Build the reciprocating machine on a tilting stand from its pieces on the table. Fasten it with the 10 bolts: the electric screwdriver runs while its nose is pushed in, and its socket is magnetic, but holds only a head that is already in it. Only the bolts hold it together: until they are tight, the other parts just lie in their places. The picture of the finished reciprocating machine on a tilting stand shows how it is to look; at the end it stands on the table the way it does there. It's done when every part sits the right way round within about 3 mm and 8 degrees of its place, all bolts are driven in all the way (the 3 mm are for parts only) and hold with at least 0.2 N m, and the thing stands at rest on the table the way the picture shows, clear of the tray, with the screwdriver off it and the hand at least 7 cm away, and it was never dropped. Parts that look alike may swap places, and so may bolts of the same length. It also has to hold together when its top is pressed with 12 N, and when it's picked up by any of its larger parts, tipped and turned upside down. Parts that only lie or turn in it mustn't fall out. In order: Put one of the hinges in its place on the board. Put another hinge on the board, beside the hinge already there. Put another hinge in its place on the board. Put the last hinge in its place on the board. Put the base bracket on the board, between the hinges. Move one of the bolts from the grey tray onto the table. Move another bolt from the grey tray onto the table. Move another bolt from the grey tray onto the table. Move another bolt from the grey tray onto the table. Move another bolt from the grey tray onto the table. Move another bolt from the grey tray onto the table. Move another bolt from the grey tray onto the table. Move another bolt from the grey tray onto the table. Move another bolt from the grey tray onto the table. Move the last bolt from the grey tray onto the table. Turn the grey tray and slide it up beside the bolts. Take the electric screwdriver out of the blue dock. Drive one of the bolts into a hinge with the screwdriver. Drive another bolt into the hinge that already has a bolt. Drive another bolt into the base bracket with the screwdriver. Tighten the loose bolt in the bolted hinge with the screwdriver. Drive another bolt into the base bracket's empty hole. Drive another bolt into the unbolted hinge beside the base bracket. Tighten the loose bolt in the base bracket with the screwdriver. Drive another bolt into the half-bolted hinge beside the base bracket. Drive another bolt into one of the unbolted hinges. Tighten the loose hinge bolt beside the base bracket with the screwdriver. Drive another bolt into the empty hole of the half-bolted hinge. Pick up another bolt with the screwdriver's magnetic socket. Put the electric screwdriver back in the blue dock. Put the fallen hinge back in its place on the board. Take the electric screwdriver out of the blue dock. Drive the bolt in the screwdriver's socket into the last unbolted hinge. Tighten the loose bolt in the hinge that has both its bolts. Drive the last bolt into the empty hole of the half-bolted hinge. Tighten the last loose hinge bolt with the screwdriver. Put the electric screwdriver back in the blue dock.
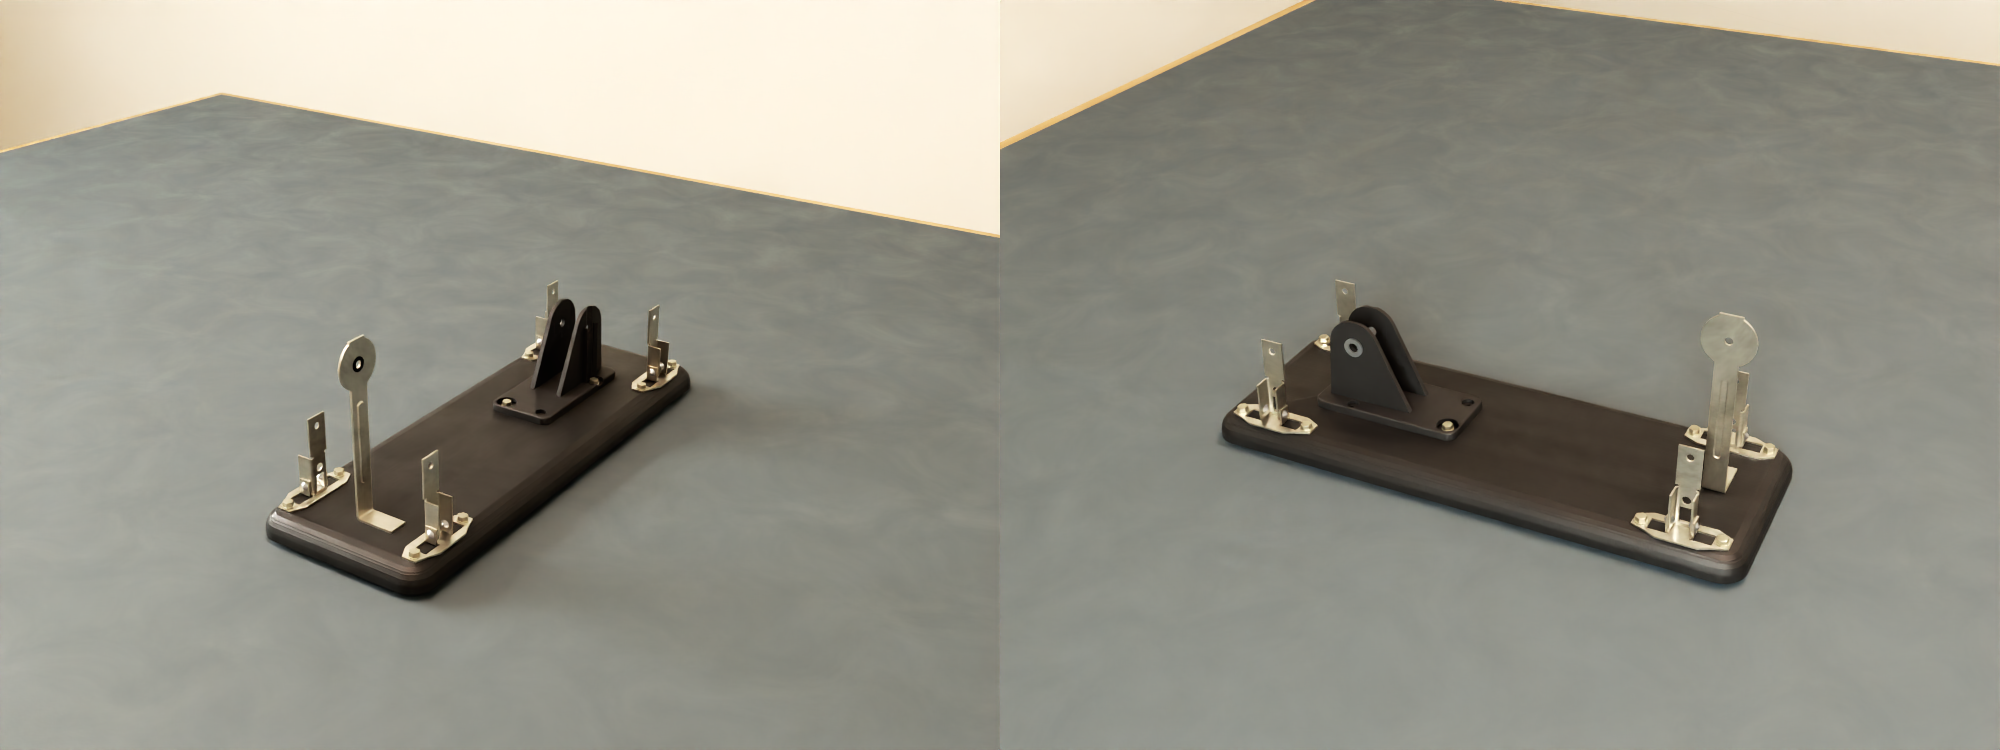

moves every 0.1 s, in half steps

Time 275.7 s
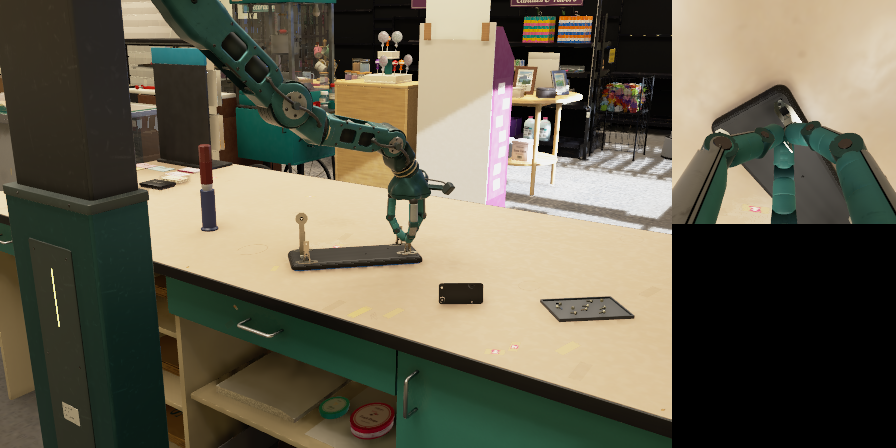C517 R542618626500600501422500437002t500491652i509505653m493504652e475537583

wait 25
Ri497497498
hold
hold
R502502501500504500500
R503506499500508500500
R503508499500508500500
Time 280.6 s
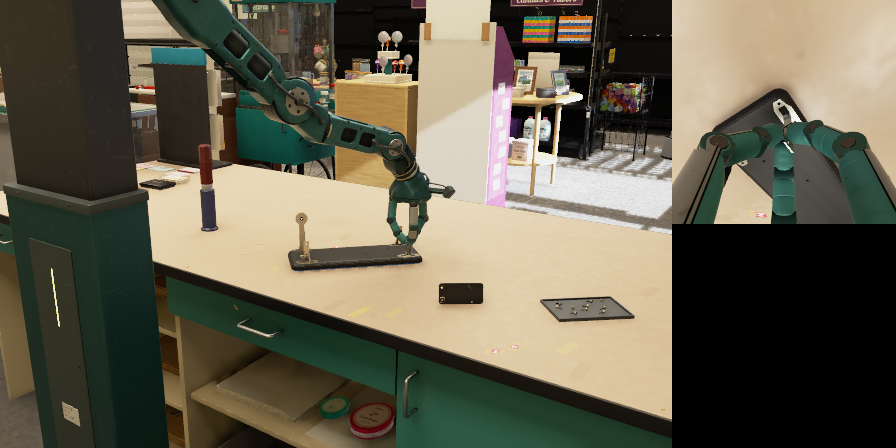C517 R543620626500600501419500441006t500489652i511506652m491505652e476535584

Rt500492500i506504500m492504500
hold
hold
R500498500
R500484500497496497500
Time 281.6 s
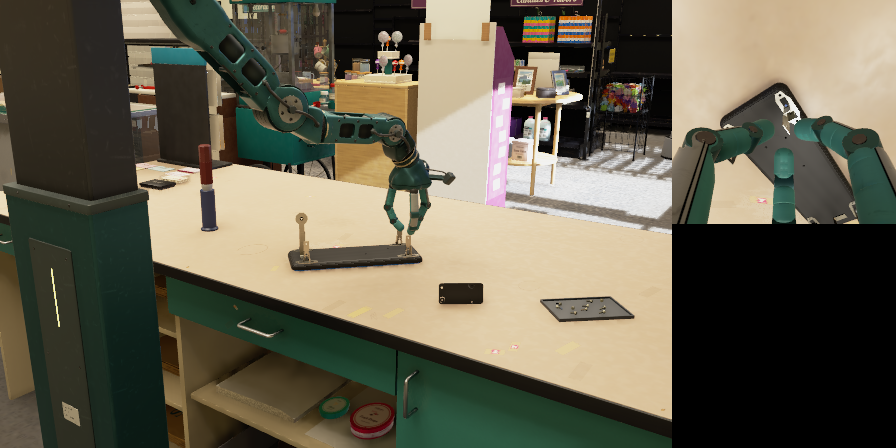C517 R543612626500600500420500441022t500481652i517510652m483510652e473539583

hold
hold
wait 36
R501498498t500496500i503501500m497502500
R505486485498500499500t500491500i507504500m492504500
R512474466496500499500t500486500i512507500m488507500
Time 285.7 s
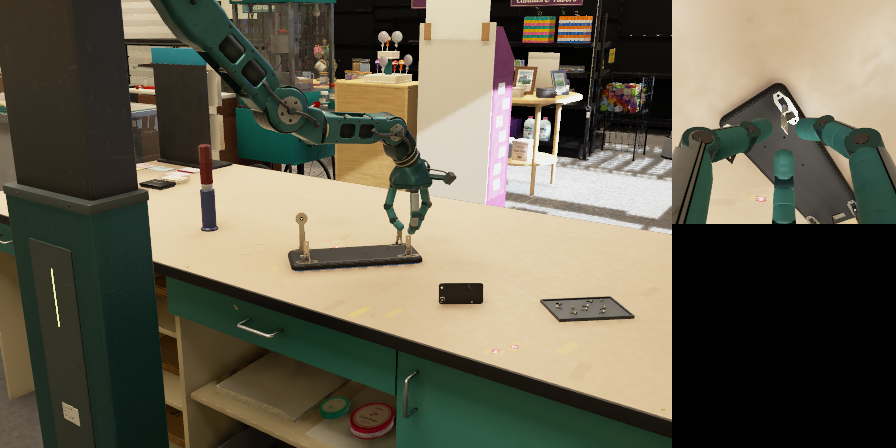C517 R543611624500600500420500441028t500477652i519511652m481511652e473539582

R519460447498502499500t500483500i515509500m485509500
R524452432502506501500t500482500i516509500m484509500
R529444423502508501500t500482500i517510500m484509500
R529444423501508503500t500482500i517510500m484509500
R527444425499506502500t500482500i517510500m483510500
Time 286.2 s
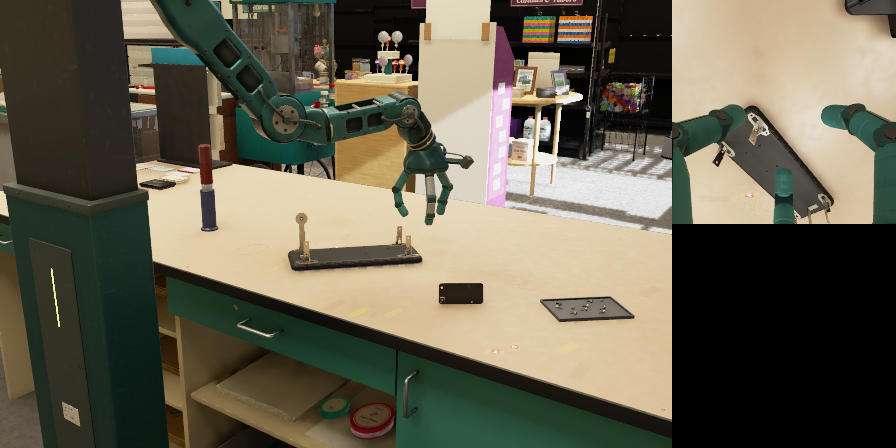C517 R549600609501600500417501444075t500453652i540523653m461523652e473542573

R527444425500504500500t500484500i515509500m484509500
R529444423500506500500
R529442423499506502500
R529442423497504501500
R530442426500504500500
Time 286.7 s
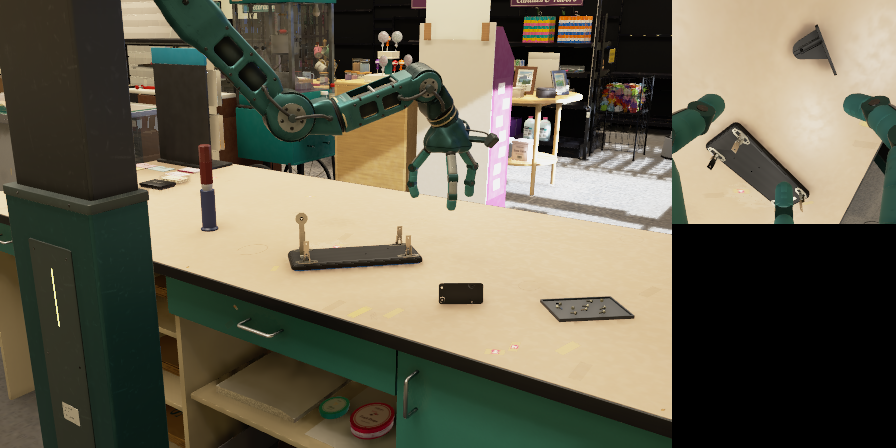C517 R557583586500600501414500449115t500435652i557533653m443533652e479540565

R528444427500506500500
R525446430499506502500
R520458443
R515470459500502500500
R507484479
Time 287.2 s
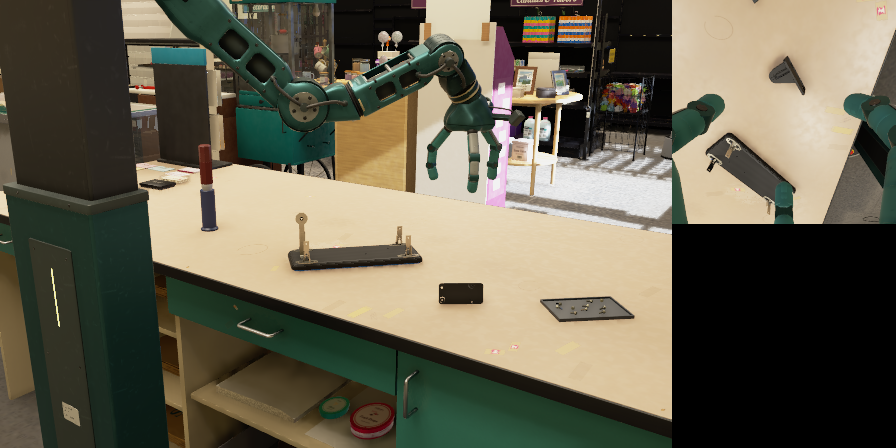C517 R563571570500600501412500452115t500435652i557533653m443533652e486534558

hold
hold
R500500500
R500500500
hold
hold
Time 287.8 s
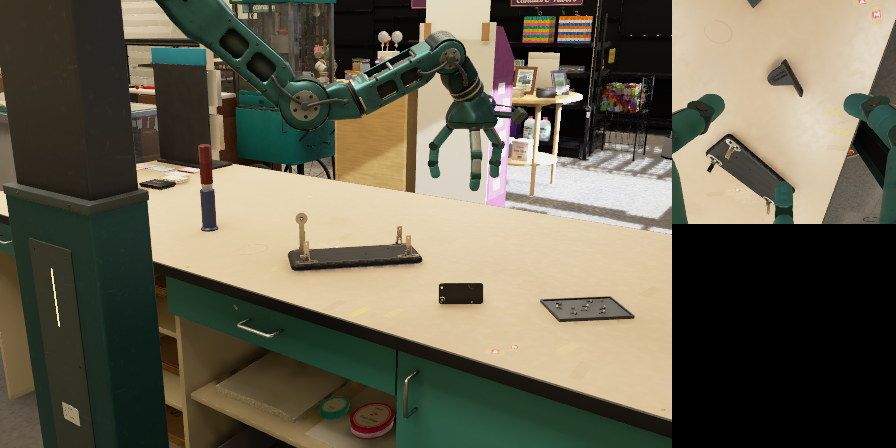C517 R564570569500600501412500452115t500435652i557533653m443533652e486534557

hold
R500504500
R500514500e499512502
R500528500e502530501
R500542500e502544501
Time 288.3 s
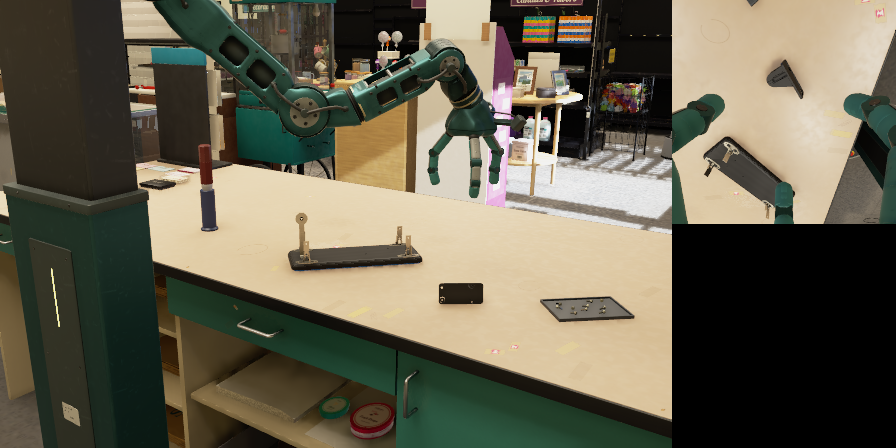C517 R564575569500600501412500452115t500435652i557533653m443533652e486537557

R500550500e502554501
R500558500e501560503
R499564502e502568501
R499566502e504574501
R500562500e506576502
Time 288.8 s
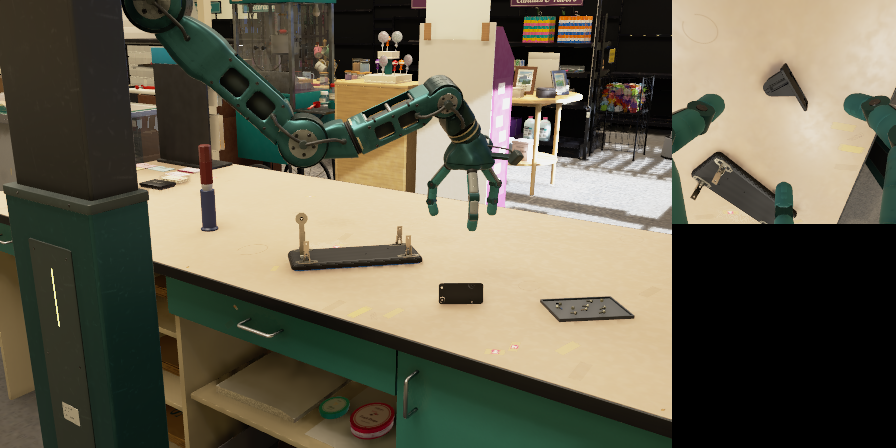C517 R564591569500600501412501452115t500435652i557533653m443533652e485550557

R500554500e508574501
R500544500e510568501
R500530500e512558502
R502514501e512540502
hold
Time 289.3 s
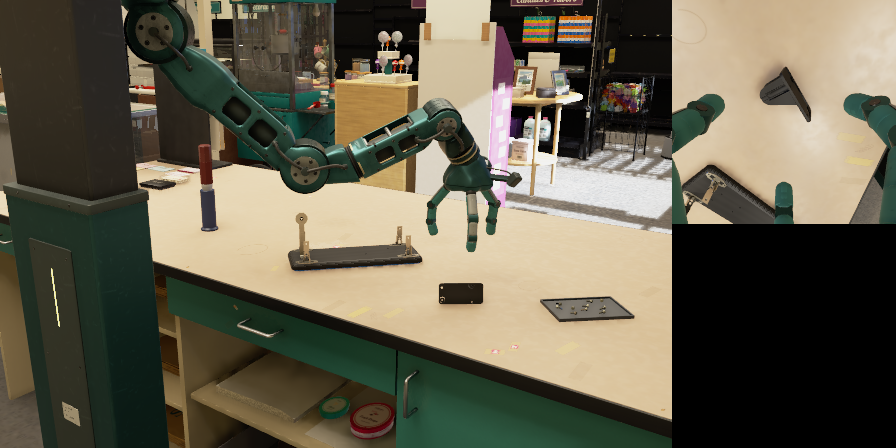C517 R564600569500600501412500452115t500435652i557533653m443533652e485562557

R500500500
hold
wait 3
R500500500
hold
R500502500
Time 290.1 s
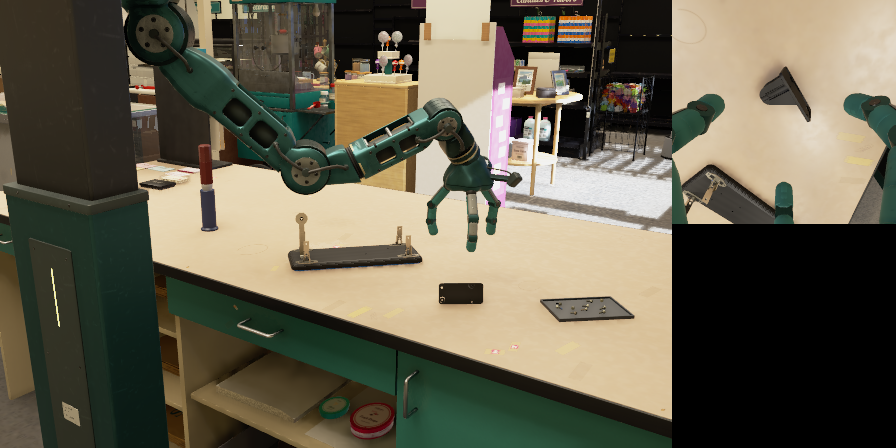C517 R564600569500600501412500452115t500435652i557533653m443533652e486563557

R500512500
R500524500497502501500
R500518500
R499508502500500500500
hold
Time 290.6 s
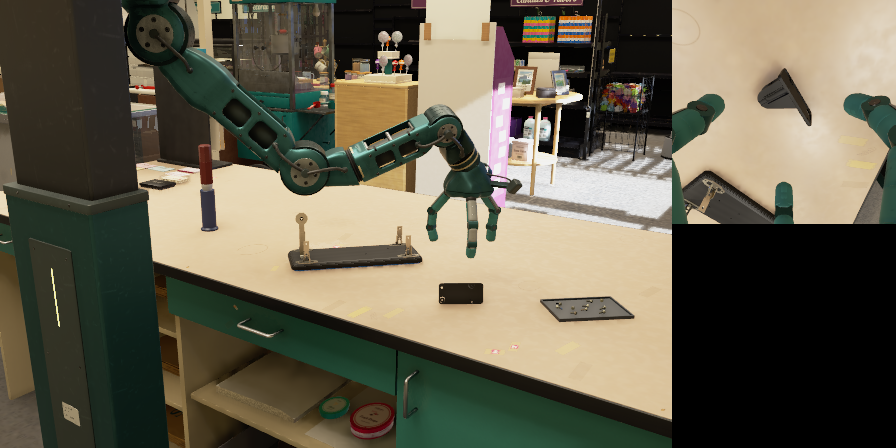C517 R564603569499600500412499453115t500435652i557533653m443533652e485563557

R500500500
hold
hold
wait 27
R501502498t500508500i497498500m504498500
R502506494t500514500i492496500m509495500
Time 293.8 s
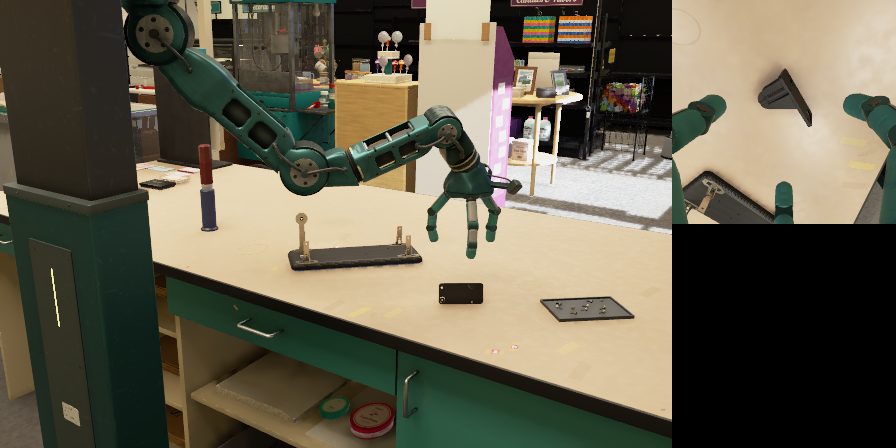C517 R564603569500600500412500452113t500436652i557533653m443533652e485563557

R503510492t500514500i490494500m511494500
R503510492t500507500i490494500m511494500
R503512492i490494500m511494500
R503512491t500501500i490494500m511494500
R503512491500498500500t500503500i490494500m510494500
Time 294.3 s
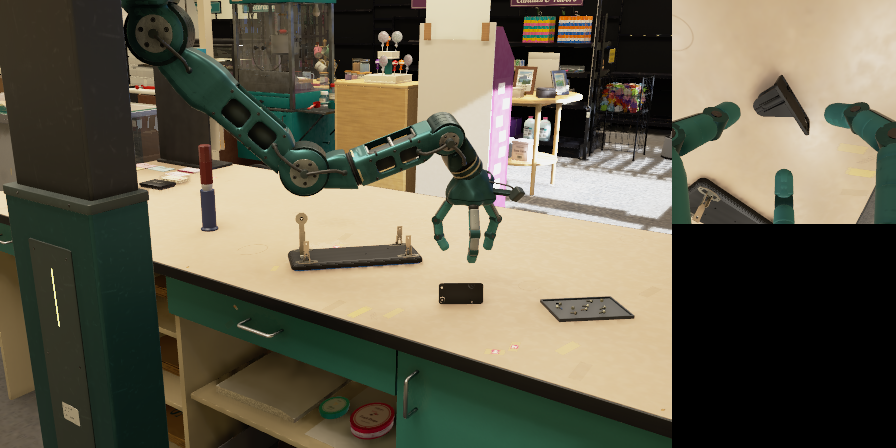C517 R565607567499600500412500452079t500449652i541523653m461523652e485563556

R503512491t500508500i490494500m510494500
R503510491t500512500i489494500m510494500
R503510492t500512500i489494500m510494500
R503512492t500512500i489494500m510494500
R503512492t500512500i489494500m510494500
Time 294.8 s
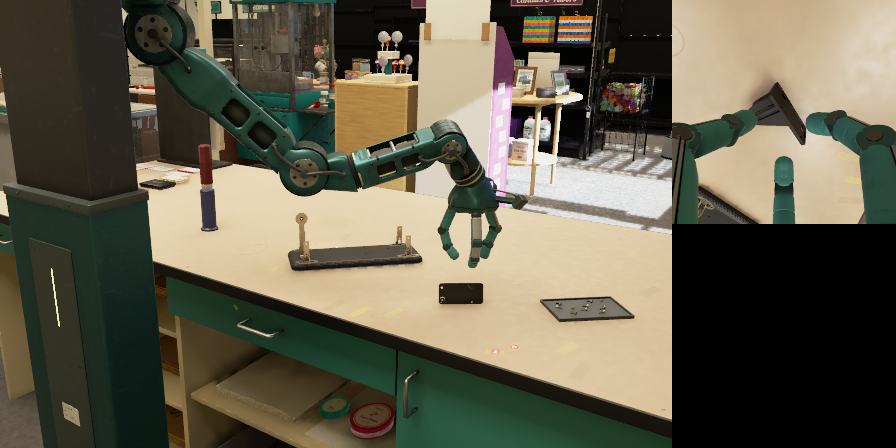C517 R566610565499600500412499452045t500465653i525515653m475514652e485563555

R505512491t500512500i489494500m510494500
R503512491t500512500i495497500m504497500
R503510492t500510500i495497500m504497500
Rt500505498i492495497m507496497
Rt500511495i482490491m518490492
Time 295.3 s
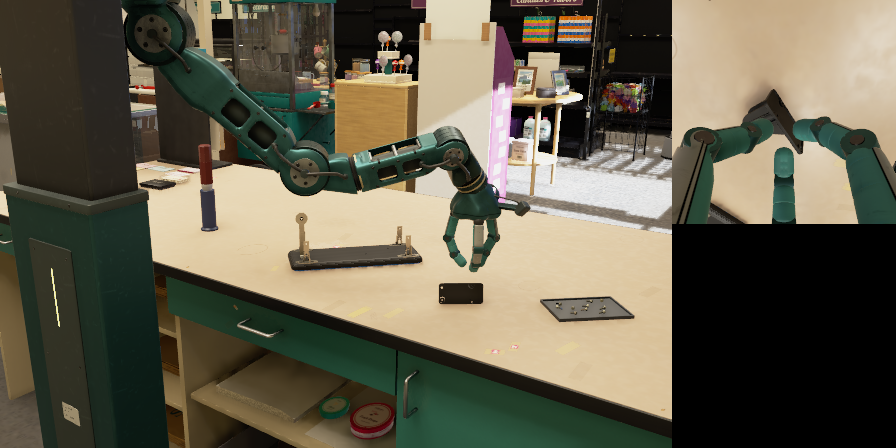C517 R567612563499600500412500452018t500480652i514508652m486508651e486563554

Rt500516492i478487486m522487487
Rt500511495i486492491m515492491
Rt500494504i510506505m490506505
hold
hold
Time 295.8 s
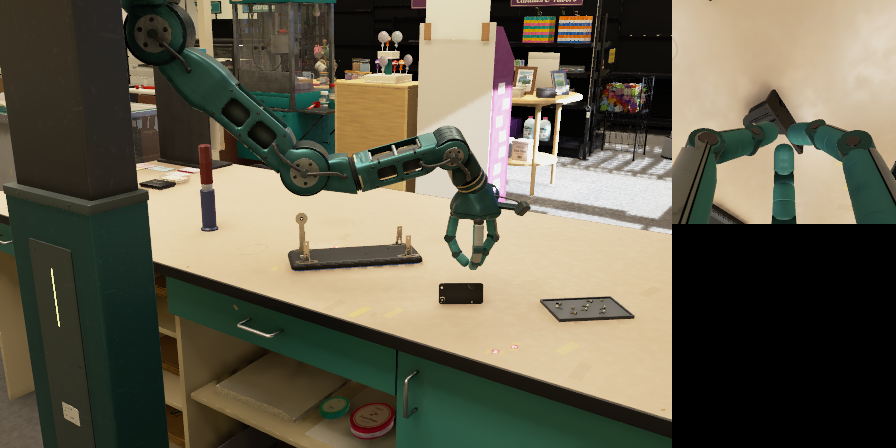C517 R567612563499600500412500452015t500483651i513507651m487508652e486563554

hold
hold
hold
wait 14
R500510500
R500524500500498500500
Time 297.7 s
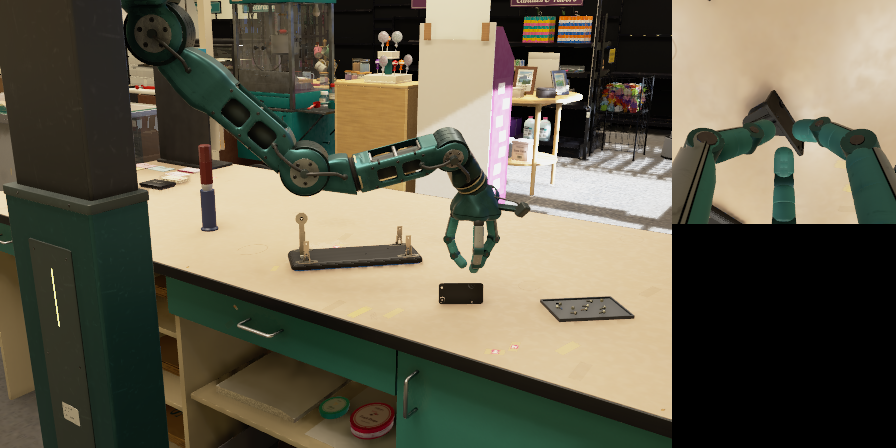C517 R567613563499600500413500452020t500482652i515509652m484509652e486563554

R500534500
R500538500
R500532500
R500522500
R500512500
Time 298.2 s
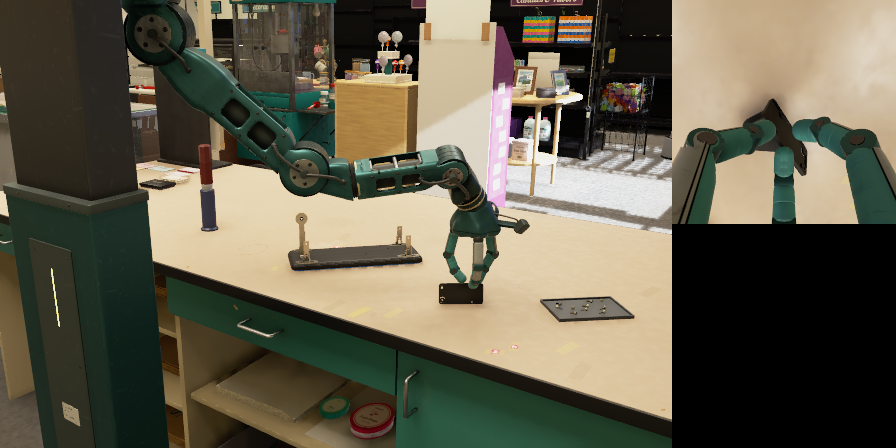C517 R567621563499600500413500451019t500482652i515509652m484509652e486563554

hold
R499508496
R500508489t500499501
R498508482
R498508480
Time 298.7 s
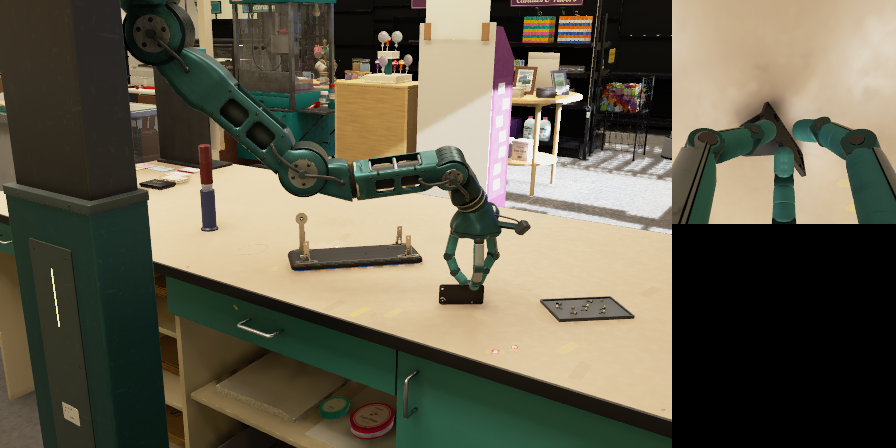C517 R567621560500600500413500451019t500483652i515509652m484509652e486563553

R498508482t500498501
R497510484
R497510484t500497501
R497512484
R498514487m499500501
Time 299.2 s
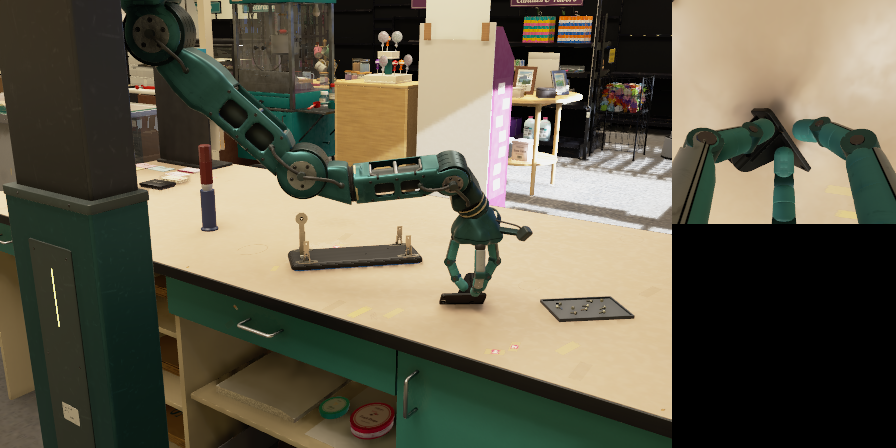C517 R566623556499600500413500451021t500481653i515509652m484509652e485563551

R501508485t500500501
R500506483t500501500
R498508480
R500508483t500501499
R501506485
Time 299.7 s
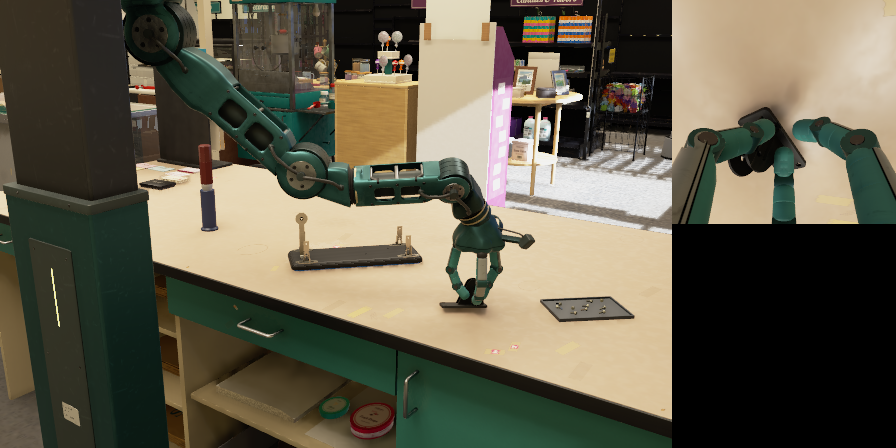C517 R567625552499600500413500451020t500482653i515509652m484509653e486563549

R501504485
R499504485
hold
hold
R500500500
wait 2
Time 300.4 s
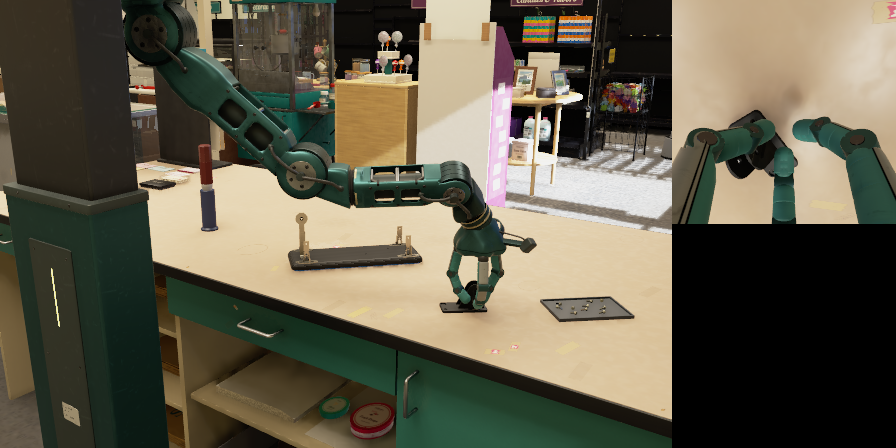C517 R566626549499600500413500451020t500482652i515509652m484509653e486563547

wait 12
R500492500
R500468500
R499452502494494498500t500495500i504502500m497502499
R499454504479476495500t500490500i509505500m492505499
R495470507465462492500t500489500i510506500m490506500
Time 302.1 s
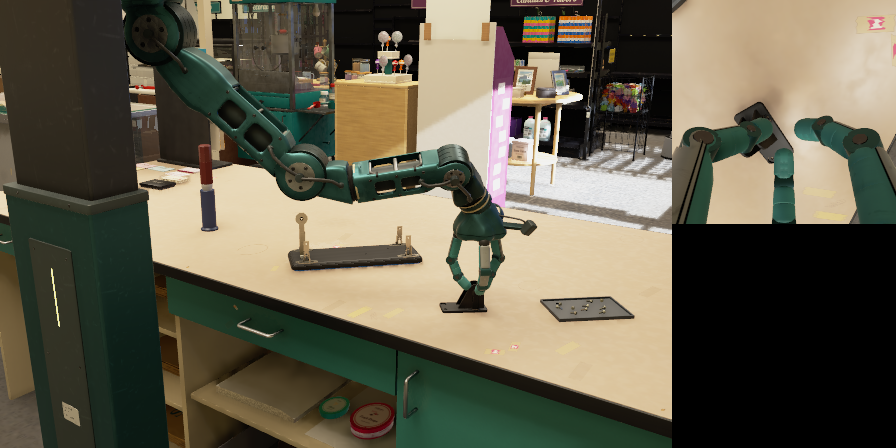C517 R567619549501600497415499448024t500479652i517510652m483510652e485564549

R495486509457454489500
R495498509455450490500
R495502509455448490500m499501500
R495504507457448491500
R494504506456448493500
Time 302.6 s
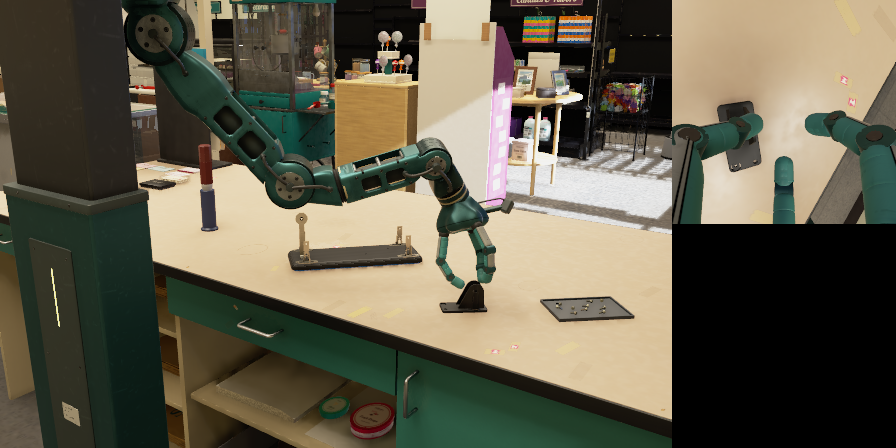C517 R566616550523589460448476418044t500470652i526515652m474515653e478570556

R494502506455446495500
R494502506457446495500
R492504504459446496500
R492504504459446496500
R495506502458446498500
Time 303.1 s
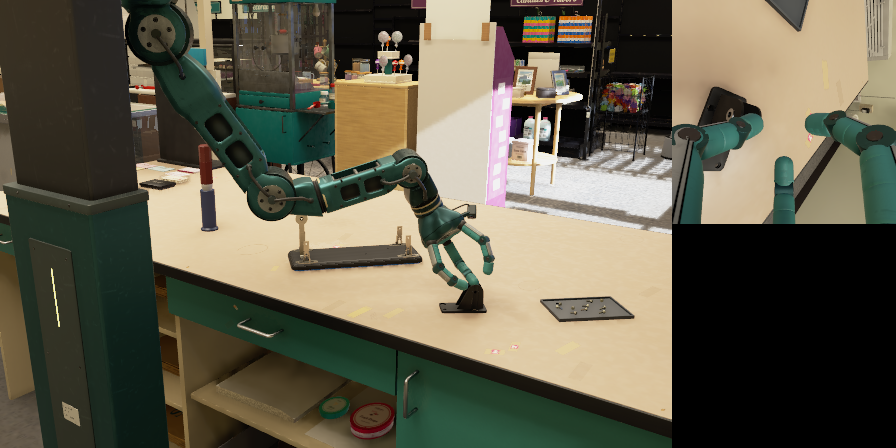C517 R565616551552568448489444418043t500471652i526515652m474515653e468577559

R495506502458444500500
R493506502457444502500t500498501
R494506500457444502500
R496506501459444502500t500497501
R498504499460444505500
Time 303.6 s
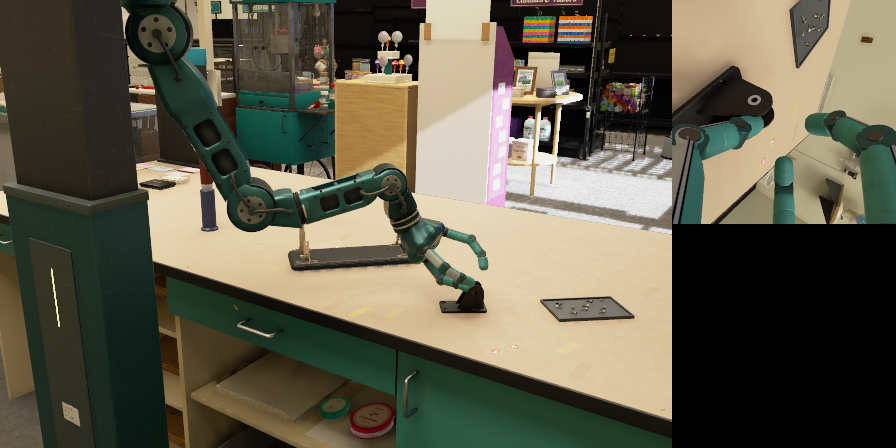C517 R564616553577549459526418449044t500470653i526515652m474515653e459581558

R497502501460444505500
R496500501460444505500t500501500
R496500501461444507500
R497500501461444509500
R499500502460444511500
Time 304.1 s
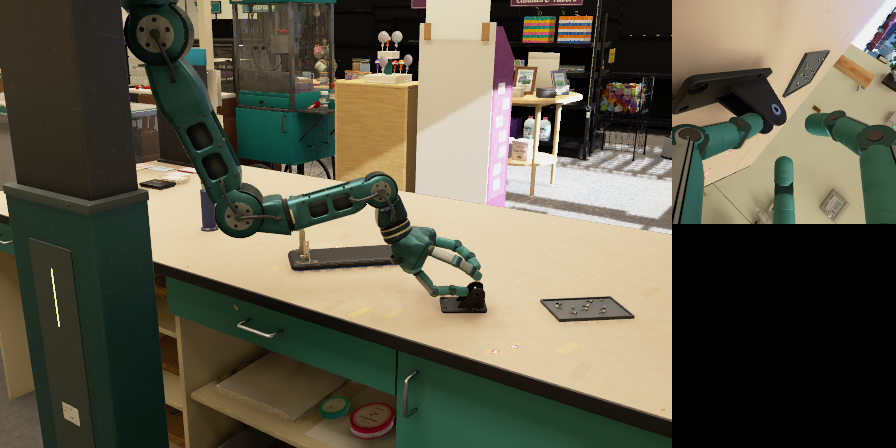C517 R564616554589544487544410501044t500470653i526515652m474515653e455583556

R497500501461444514500
R497498501461444514500
R499498502461444514500
R499498502462444516500
R499500502464444519500
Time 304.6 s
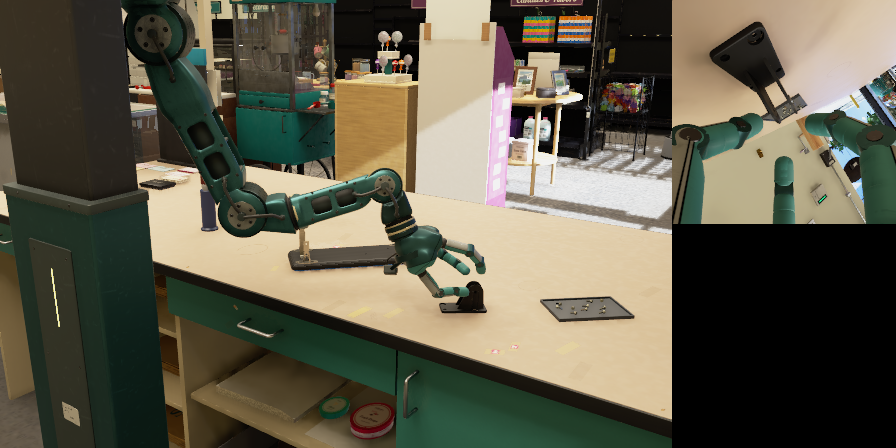C517 R563617555582556515540426554044t500470653i526515652m474515653e458582554

R499500502463444521500
R499500504463446521500
R501496504463446521500
R501498504462446523500
R501498504463446527500
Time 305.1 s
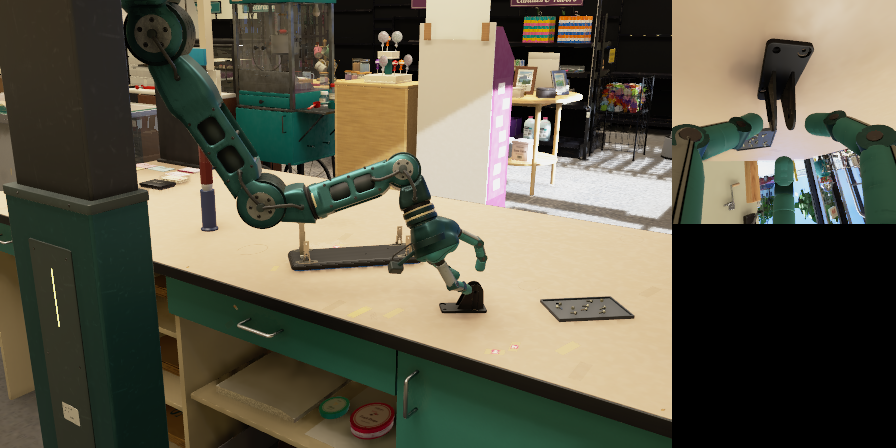C517 R562617555560575528518454587044t500470653i526515652m474515653e467577554

R500500506463448527500
R502498507464448530500
R502498507464450530500
R500498506464450530500
R500500506465452532500
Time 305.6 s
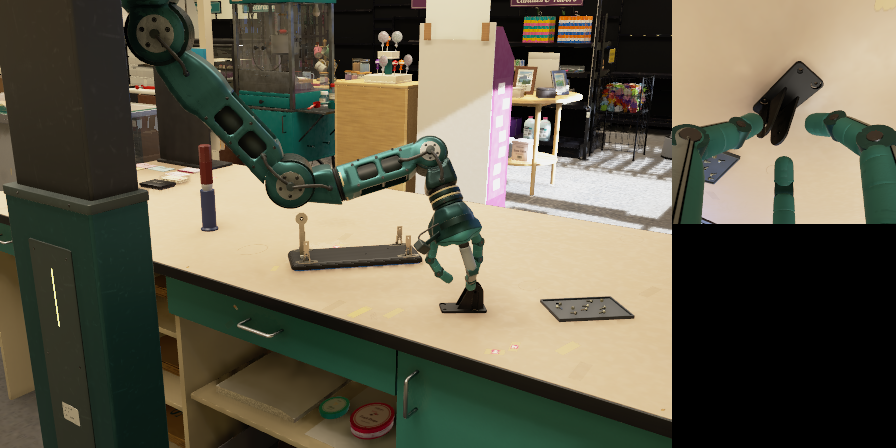C517 R561617557521596518475488596044t500470653i526515652m474515653e479569558

R502500507468456531500
R502500507475466523500
R499500504482476515500
R497498501491488507500
hold
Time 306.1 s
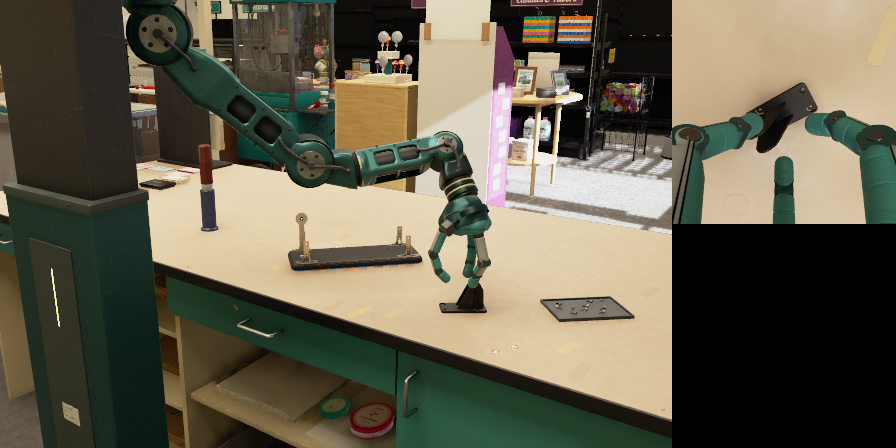C517 R561617557500600500451500587044t500470653i526515652m474515653e487561563

R500500500
hold
hold
hold
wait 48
R500506500
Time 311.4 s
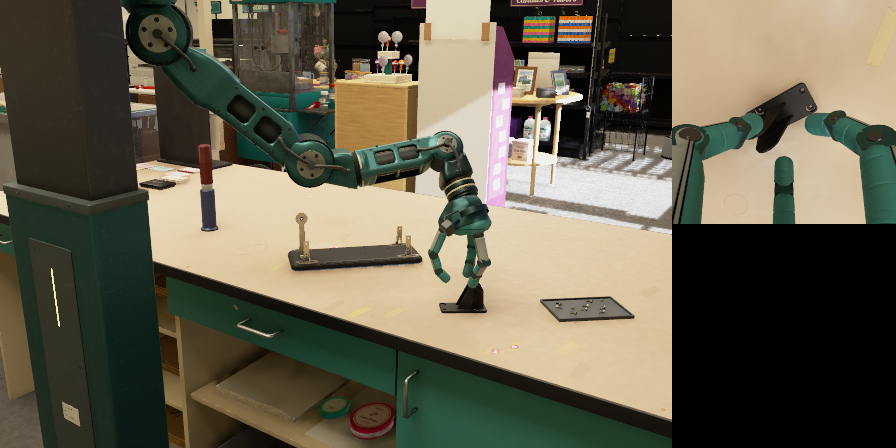C517 R561617557500600500451500587044t500470653i526515652m474515653e487561563

R500518500
R498530499
R498538499
R498538499
R500530500
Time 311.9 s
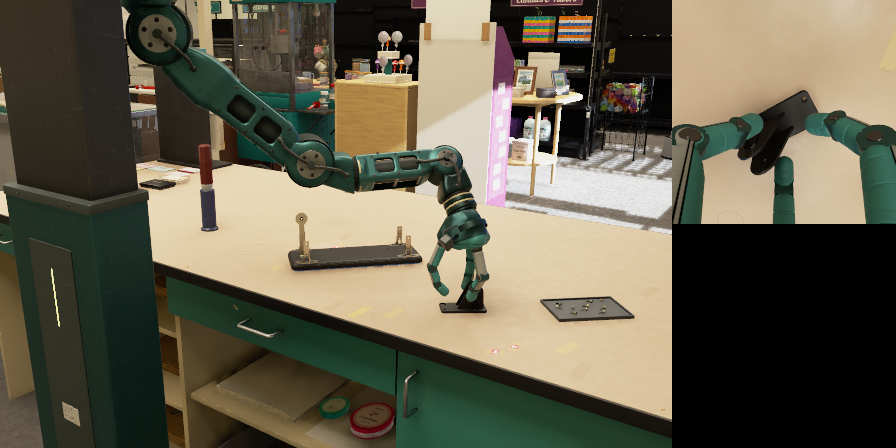C517 R560625557500600500451500587044t500470653i526515652m474515653e487561563

R500520500
hold
R499502502
Rt500502500i499499500m502499500
Rt500508500i494497500m506496500
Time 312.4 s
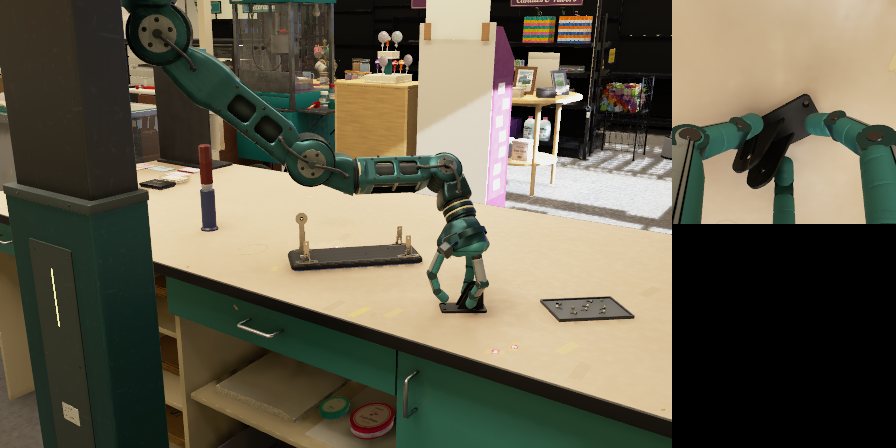C517 R560628557500600500451500587044t500470653i526515652m474515653e487561563

Rt500513500i490494500m510494500
Rt500508500i490494500m510494500
Rt500506500i496497500m505497500
Rt500503499m502499499
Rt500506498i497498498m506496497
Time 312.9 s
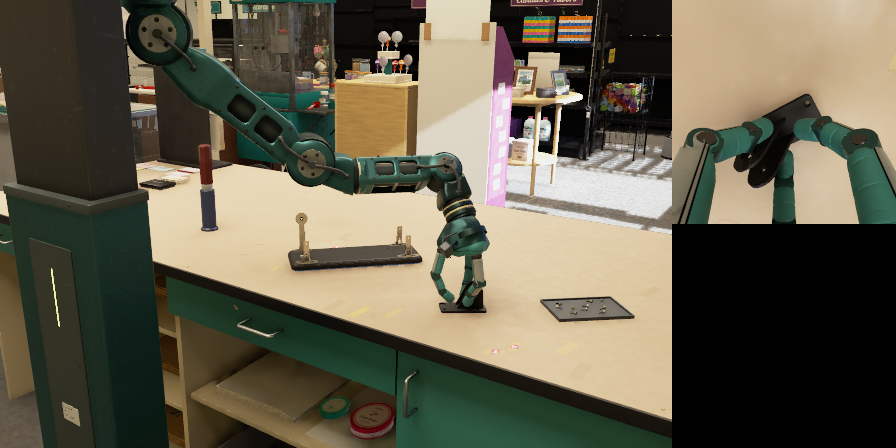C517 R560628557500600500451500587024t500480654i517510652m481511654e487561563

Rt500508497i494497497m509495496
Rt500507497m509495496
Rt500507497i496498498m509495496
hold
hold
hold
Rm509495496
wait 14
Rm510495496
Rm510495496
